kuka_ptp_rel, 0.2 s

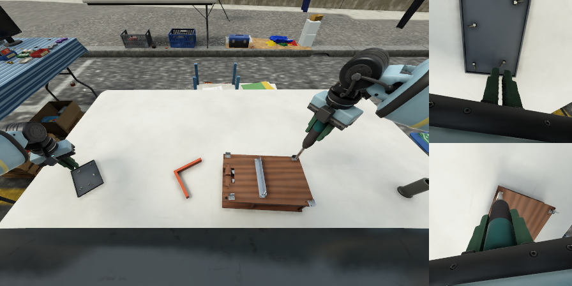R joints 104 57 -80 102 -93 95 -76, 490 -328 240, 0 -1 -100, -86 -51 0, 33. L joints 75 63 -70 58 84 -72 25, 481 598 41, 0 -1 -100, -53 85 -1, 7. Torso joints 461. Base. Camera 155 0 611, 62 0 -78, 0 -100 0

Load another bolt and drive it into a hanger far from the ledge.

R: PTP_REL {A1 -1.01, A2 -0.15, A3 -0.34, A4 -0.47, A5 -0.75, A6 -1.06, A7 -0.34}
R: GRIP(0.0)
L: PTP_REL {A1 0.16, A2 -0.26, A3 -0.03, A4 -0.30, A5 -0.11, A6 -0.13, A7 -0.02}
L: GRIP(8.7)
